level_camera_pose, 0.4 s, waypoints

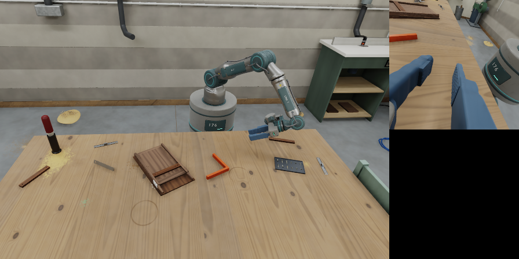R 344 812 1170, -89 43 18, 21 0 98, 40. Base. Camera 1654, 2 56 82, 100 -3 0
R586703543411543518521500598040 B500500500

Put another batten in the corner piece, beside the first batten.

B476608500
